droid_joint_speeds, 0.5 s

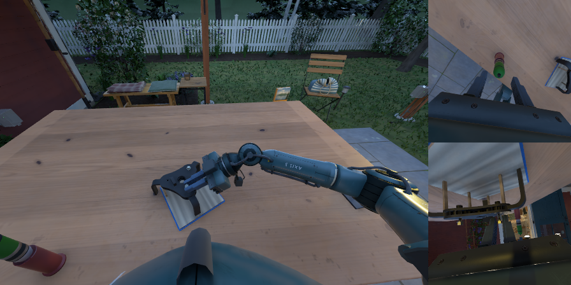R joints 54 37 -73 108 -80 44 -52, 383 48 99, -10 86 -50, -98 -15 -8, 13. L joints 115 103 -87 133 -75 114 -119, 242 406 239, 0 0 -100, 48 -88 0, 52. Torso joints 328. Base. Head -5 41. Camera 113 -7 504, 75 -6 -66, -8 -100 0

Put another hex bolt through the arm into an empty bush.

[-0.01, 0.00, 0.00, -0.01, 0.00, 0.00, -0.02, 1.00, 0.00, 0.00, 0.00, 0.00, 0.00, 0.00, 0.00, 0.52, 0.000, 0.000, 0.000, 0.000, 0.00, 0.00]
